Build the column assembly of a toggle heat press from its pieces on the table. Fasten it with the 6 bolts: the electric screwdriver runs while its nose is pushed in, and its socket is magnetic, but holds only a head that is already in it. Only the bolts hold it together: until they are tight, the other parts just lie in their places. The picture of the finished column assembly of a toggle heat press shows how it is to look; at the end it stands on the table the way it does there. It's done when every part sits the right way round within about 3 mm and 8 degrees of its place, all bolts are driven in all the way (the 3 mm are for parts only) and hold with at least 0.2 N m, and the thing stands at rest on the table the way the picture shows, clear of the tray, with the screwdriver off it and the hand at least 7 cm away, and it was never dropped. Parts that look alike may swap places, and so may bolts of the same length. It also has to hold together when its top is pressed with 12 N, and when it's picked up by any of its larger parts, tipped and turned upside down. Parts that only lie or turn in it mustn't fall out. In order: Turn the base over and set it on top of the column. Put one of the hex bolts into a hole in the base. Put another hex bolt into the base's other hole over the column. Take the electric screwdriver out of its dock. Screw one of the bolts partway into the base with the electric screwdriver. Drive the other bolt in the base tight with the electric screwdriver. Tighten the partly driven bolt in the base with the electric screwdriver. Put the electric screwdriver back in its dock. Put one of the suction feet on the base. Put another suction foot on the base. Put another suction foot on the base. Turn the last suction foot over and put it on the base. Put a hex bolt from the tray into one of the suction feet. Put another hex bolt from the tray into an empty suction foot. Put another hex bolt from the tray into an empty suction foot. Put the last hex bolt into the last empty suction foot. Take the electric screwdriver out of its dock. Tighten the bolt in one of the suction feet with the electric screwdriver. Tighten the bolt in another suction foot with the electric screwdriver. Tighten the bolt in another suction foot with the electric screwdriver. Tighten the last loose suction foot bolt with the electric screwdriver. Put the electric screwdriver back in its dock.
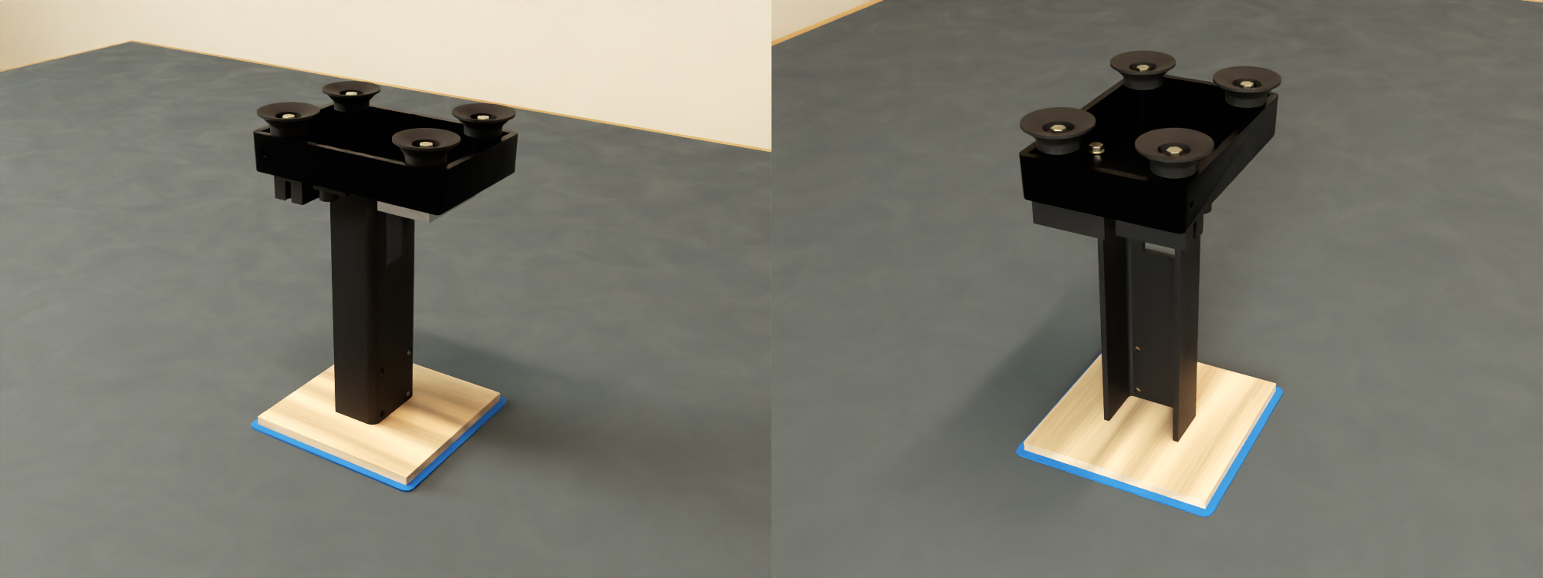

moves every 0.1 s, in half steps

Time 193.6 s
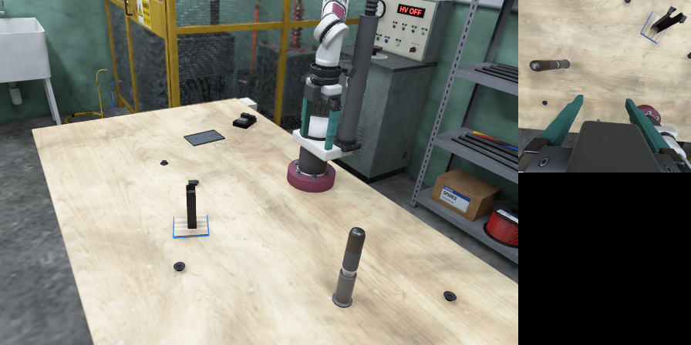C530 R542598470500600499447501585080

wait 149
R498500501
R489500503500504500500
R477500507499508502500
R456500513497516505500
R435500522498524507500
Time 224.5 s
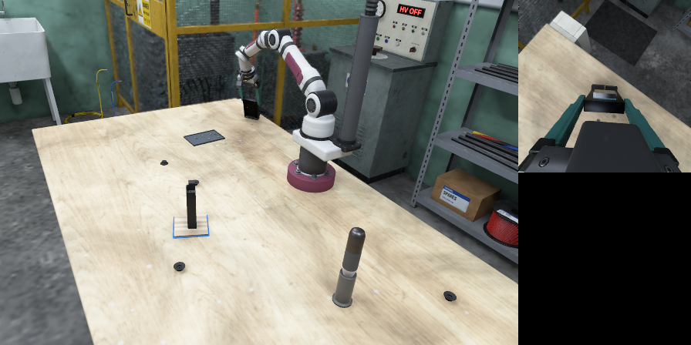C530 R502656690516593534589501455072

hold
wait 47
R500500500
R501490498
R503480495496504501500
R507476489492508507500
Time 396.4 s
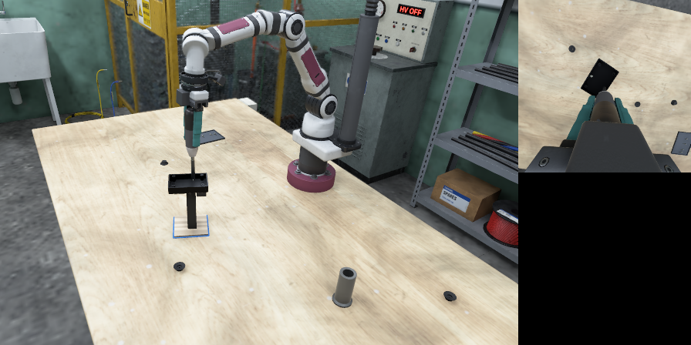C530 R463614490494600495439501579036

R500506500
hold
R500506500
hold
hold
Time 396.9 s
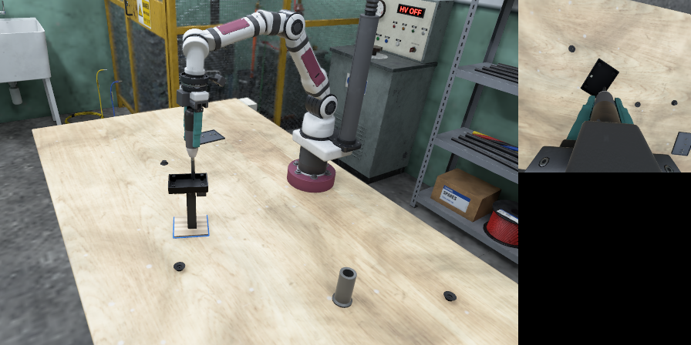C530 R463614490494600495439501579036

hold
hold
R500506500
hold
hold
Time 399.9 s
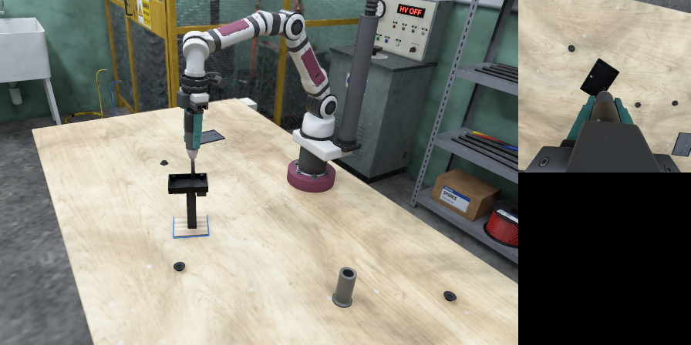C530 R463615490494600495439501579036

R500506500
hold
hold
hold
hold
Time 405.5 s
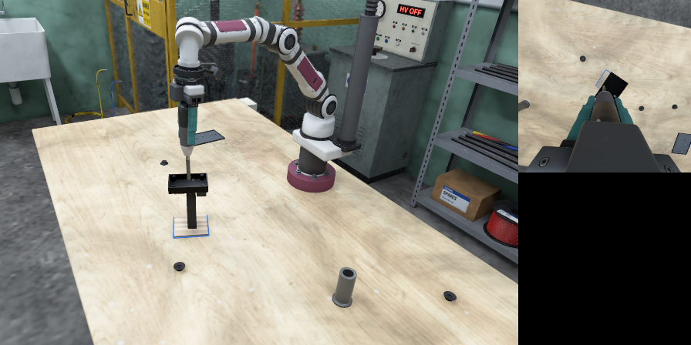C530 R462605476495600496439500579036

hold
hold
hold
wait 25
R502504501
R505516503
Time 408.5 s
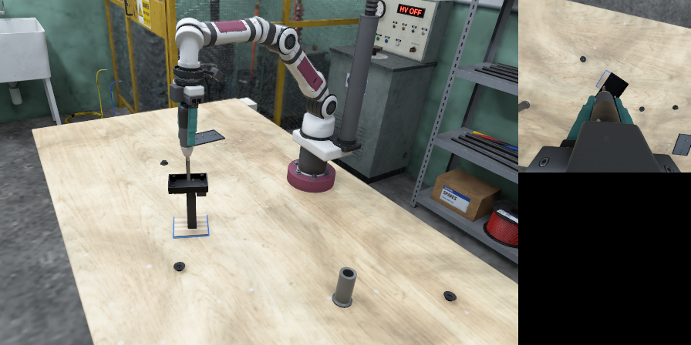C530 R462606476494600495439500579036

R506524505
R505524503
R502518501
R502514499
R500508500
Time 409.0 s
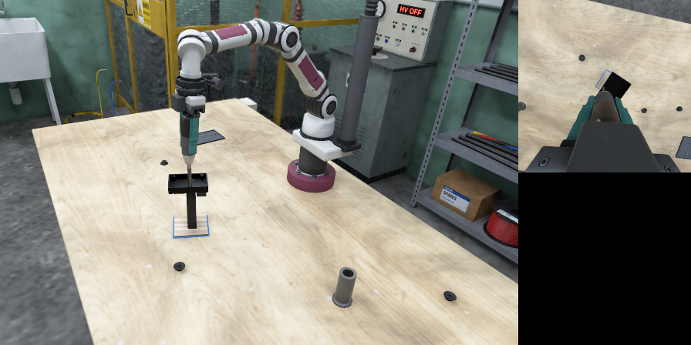C530 R463612476495600495439501579036

R501504502
R500502500
R500502500
R500502500
R500502500
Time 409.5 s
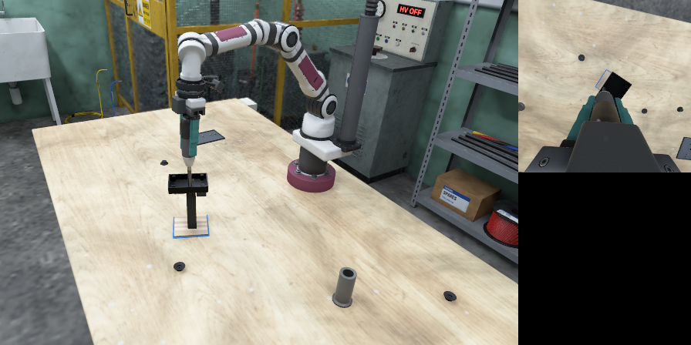C530 R463613476494600495439501579036

hold
R500504500
hold
R500504500
R500506500
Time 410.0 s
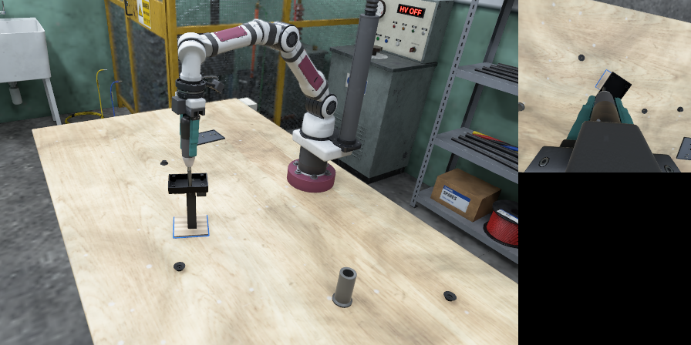C530 R463613476494600495439500579036

hold
hold
hold
hold
R500500500
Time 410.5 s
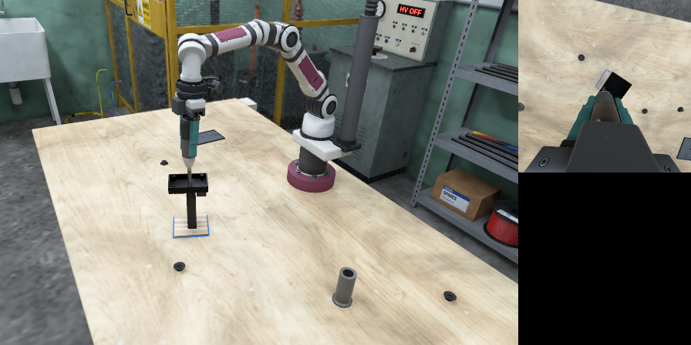C530 R463614476494600495439500579036

hold
hold
hold
hold
hold
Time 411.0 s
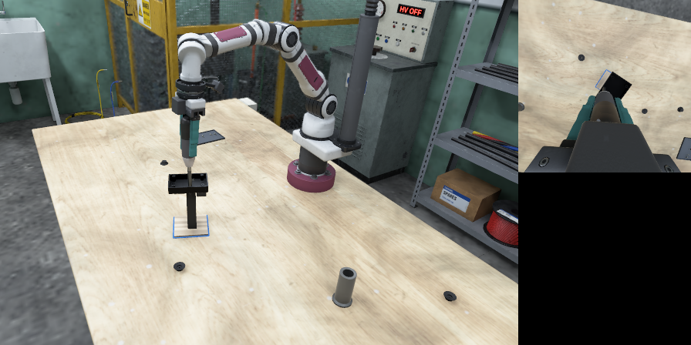C530 R463614476494600495439501579036

hold
hold
hold
hold
hold
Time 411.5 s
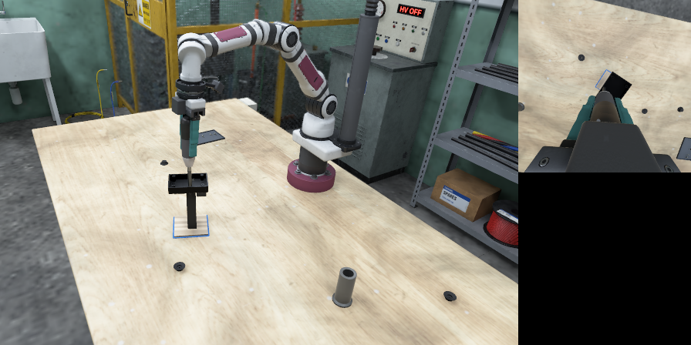C530 R463614476494600495439501579036

hold
hold
R500502500
R500504500
hold
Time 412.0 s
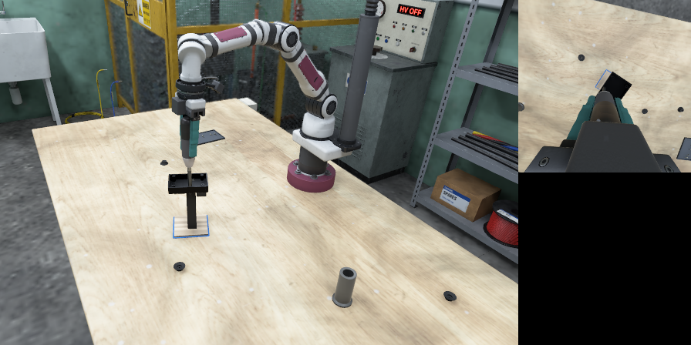C530 R463614476494600495439501579036

R500506500
hold
R500506500
hold
hold
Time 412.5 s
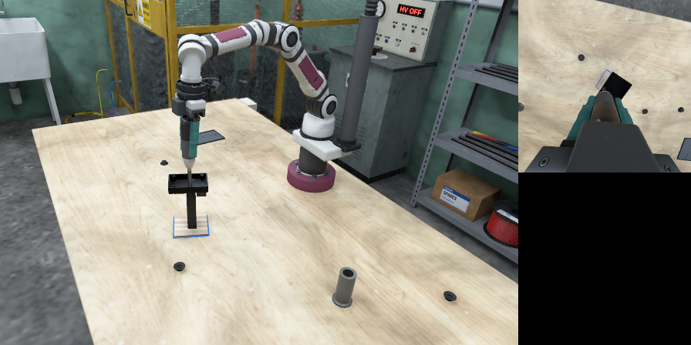C530 R463614476494600495439501579036

hold
R500506500
hold
hold
hold
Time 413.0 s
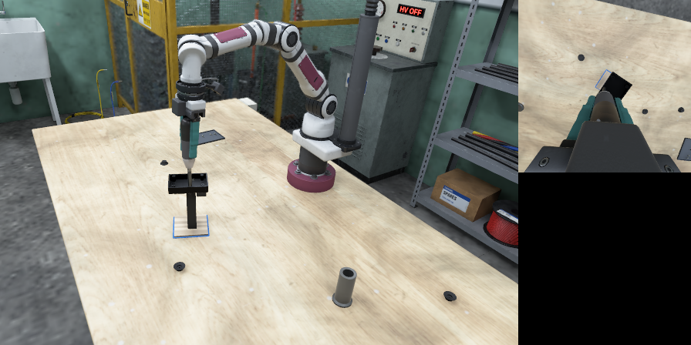C530 R463615476494600495439501579036

hold
hold
R500506500
hold
hold
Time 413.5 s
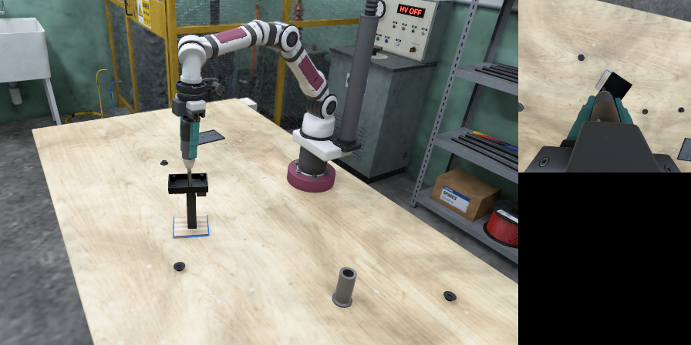C530 R463615476494600495439501579036

hold
R500506500
hold
hold
hold
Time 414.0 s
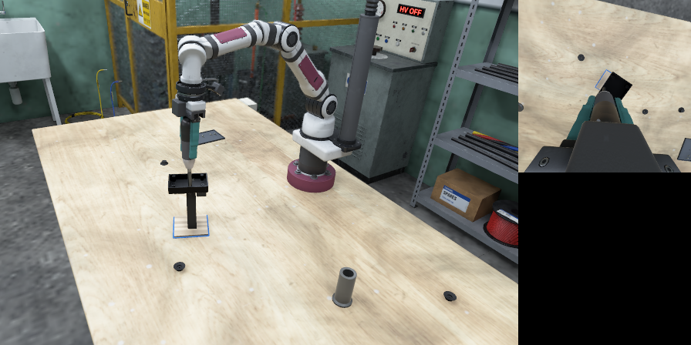C530 R463615476494600495439501579036

hold
R500506500
hold
hold
hold
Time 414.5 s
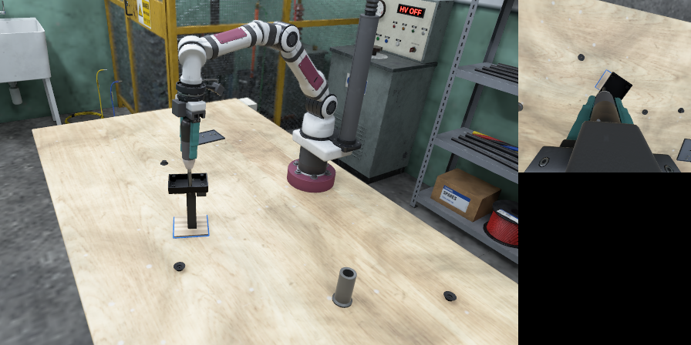C530 R463615476494600495438500579036

hold
hold
R500506500
hold
hold
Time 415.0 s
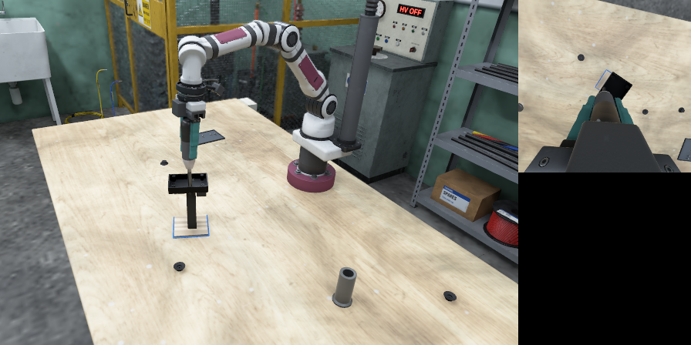C530 R463615476494600495439500579036

R500506500
hold
hold
hold
hold
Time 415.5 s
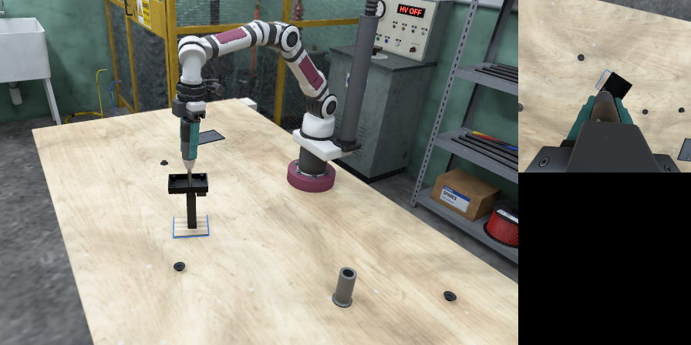C530 R463615476494600495439500579036

hold
hold
hold
hold
hold
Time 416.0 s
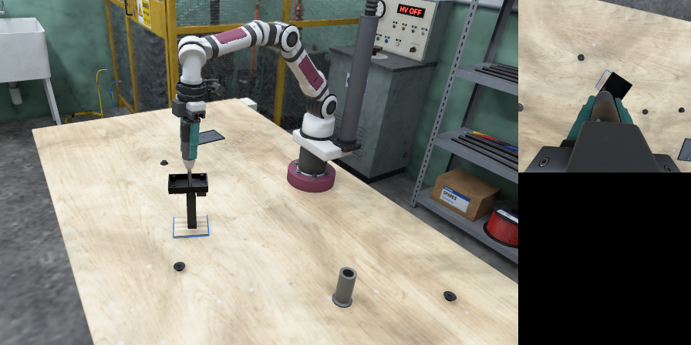C530 R463615476494600495439500579036

hold
hold
hold
hold
hold
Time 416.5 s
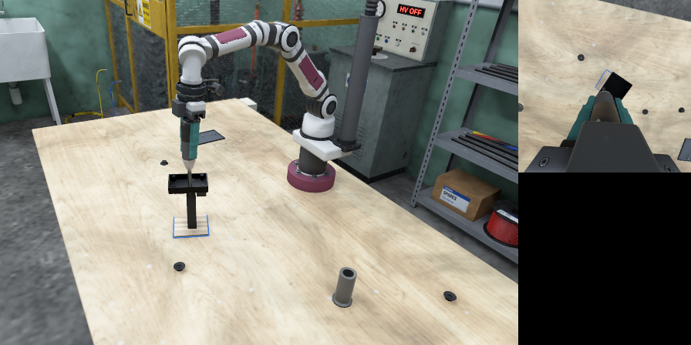C530 R463615476494600495439500579036

hold
hold
hold
hold
hold
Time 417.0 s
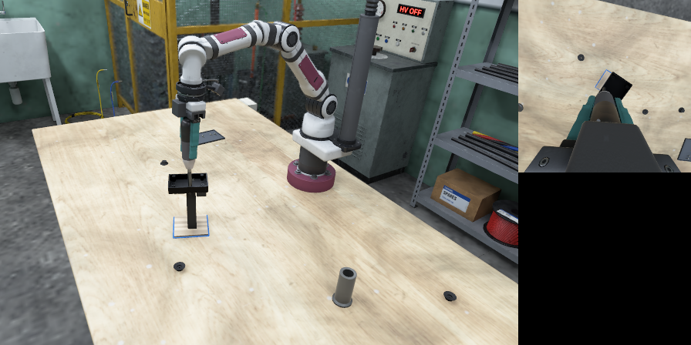C530 R463615476494600495439500579036

hold
hold
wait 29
R500502500
R500488500
R501474498
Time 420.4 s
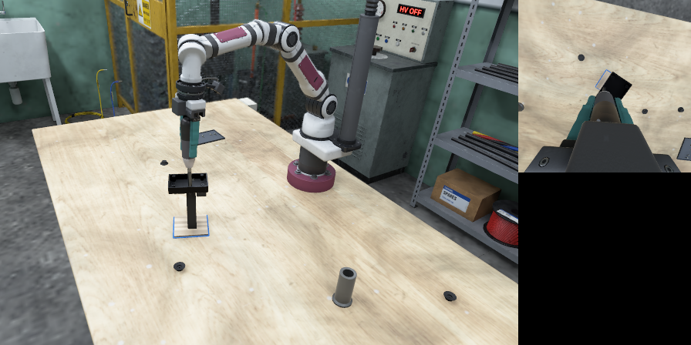C530 R463614476494600495439500579036

R506460492500496500500
R515460479500494500500
R527476458498488499500
R540494444499484498500
R555504431500478500500
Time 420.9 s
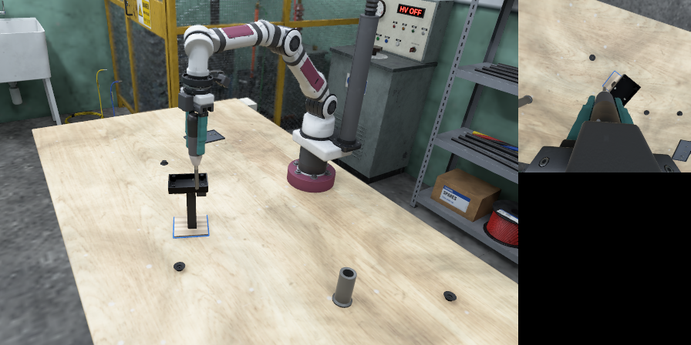C530 R470608467496600495431500573036

R567506424500476500500
R573506424500474500500
R578506426499474498500
R581506430499474498500
R584506431498474499500
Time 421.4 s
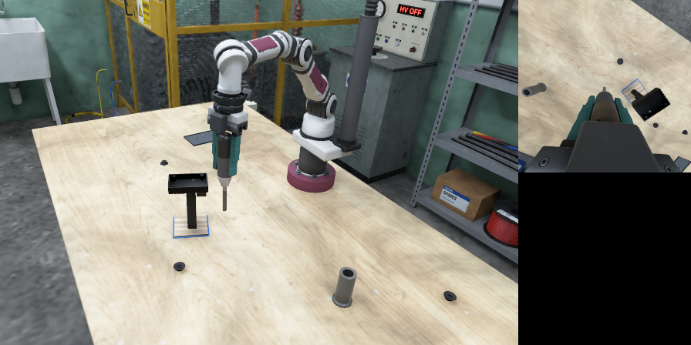C530 R490611447497600495416500555036

R587506434498474499500
R590506439500474500500
R593506443500474500500
R595506446498474499500
R598506452498474499500
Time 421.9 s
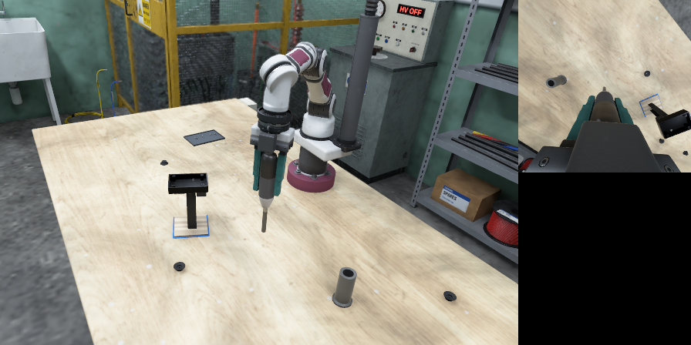C530 R512613433498600495407500536036

R601506455498474499500
R604506458499474498500
R606506464499474498500
R607506468498476499500
R608506472498476499500
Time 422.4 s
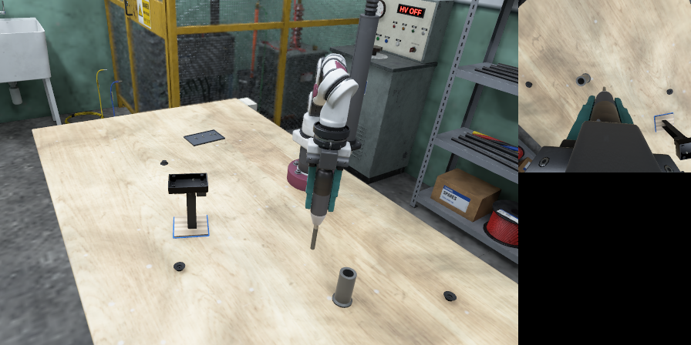C530 R540615423499600493401500513036

R604506477498476499500
R593506482498478499500
R568508490499484498500
R544512495500490500500
R520522498
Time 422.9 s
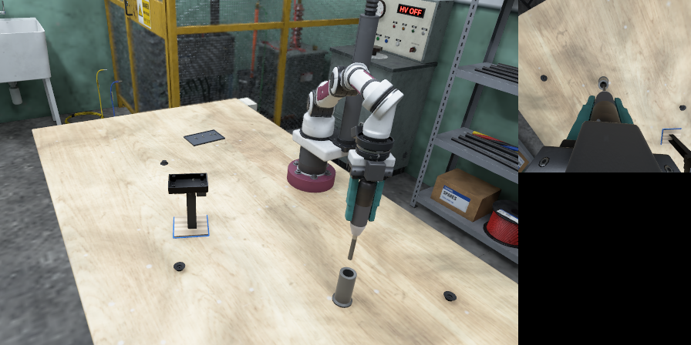C530 R561618419500600493400500497036

R506524498
R500514500499500498500
hold
hold
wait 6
R500500500
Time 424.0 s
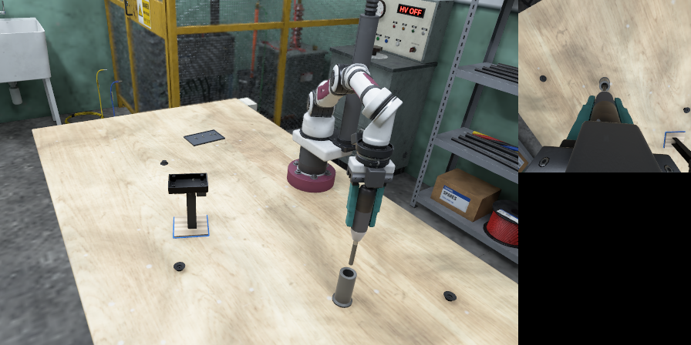C530 R562621419501600493400501496036

R500510500
R500526500
R500544500
R498556501
R499564502
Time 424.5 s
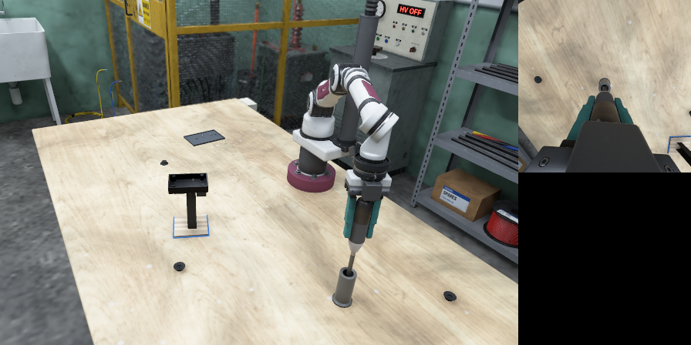C530 R562630418501600493400501496036

R501564502
R500560500
R500554500
R499542502
R501528502
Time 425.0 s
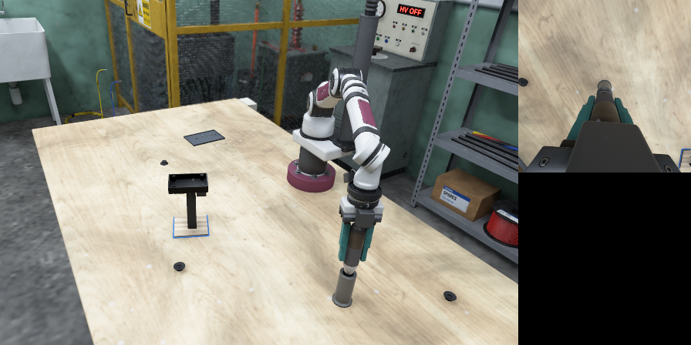C530 R562645419501600493400501496036

R500516500
R500508500
hold
hold
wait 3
R500502500500500500524
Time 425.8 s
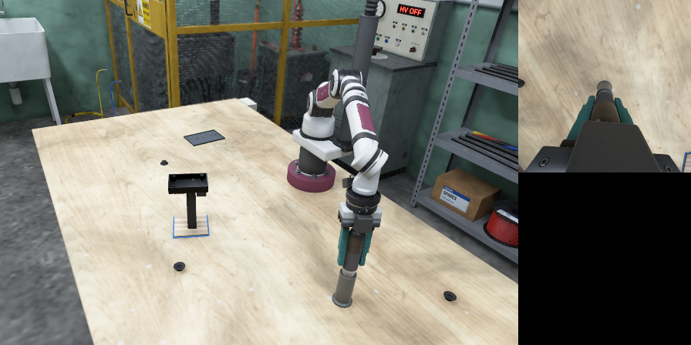C530 R562649419501600493400501496036

hold
hold
hold
hold
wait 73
R500498500
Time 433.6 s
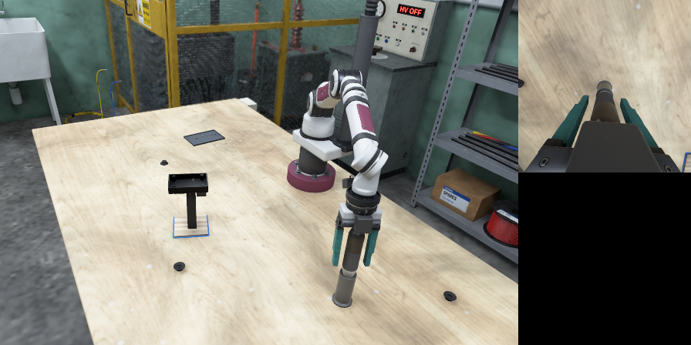C530 R562649419501600493400501496060

R500494500
R500486500
R500470500501498502500
R498454501
R498440501502498501500
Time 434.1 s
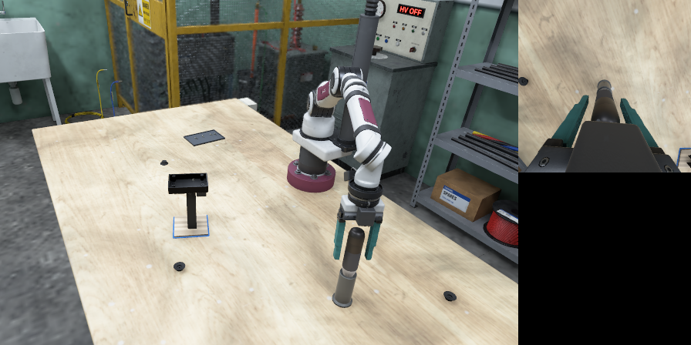C530 R562643419500600493400500495060

R501430502
R502426501
R502426499
R511436497498498501500
R528450496494494500486
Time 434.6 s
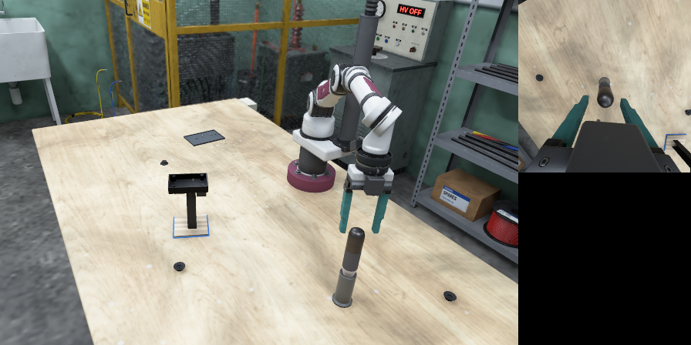C530 R563624419500600493400500494060

R552468493489488499500
R576486490487482500500
R587504491487478500500
R588522492489478499500
R583540498494480500500
